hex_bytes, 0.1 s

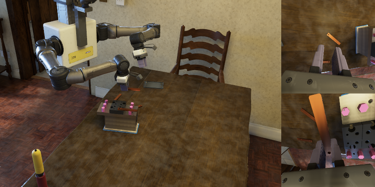R -59 817 1442, 12 98 17, -17 19 -97, 16. L 44 779 1671, 25 91 -33, -44 -19 -88, 21. Base. Camera 1046, 2 51 86, 100 -4 0

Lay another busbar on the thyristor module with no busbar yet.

80D87981D7787BF7CEEDF7F97C980A8418127F9C5E800800800
